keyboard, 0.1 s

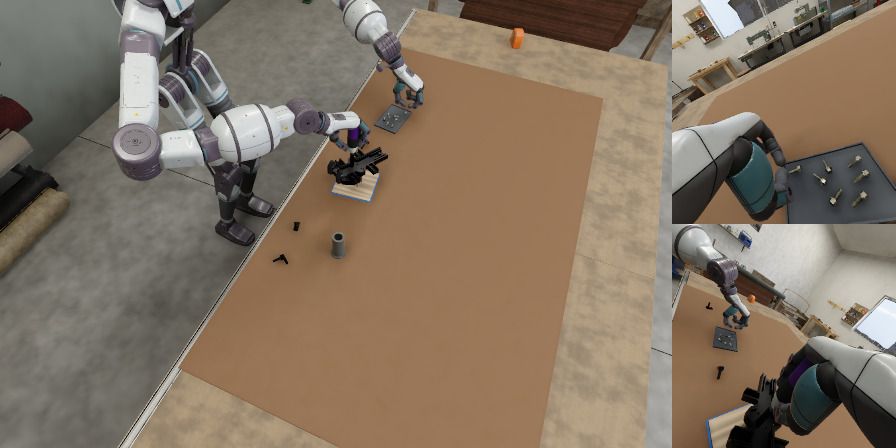R 46 1079 1121, 24 97 8, 89 -25 38, 25, tips 21 37 152, 33 82 154, 9 83 153. L 282 1248 1507, -5 99 -11, -95 -1 32, 0, tips 25 -45 132, 28 -72 134, 9 -54 88. Base. Camera 2033, 0 80 59, 100 0 0

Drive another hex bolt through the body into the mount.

R> x15 L> a1 f5 s2 k1
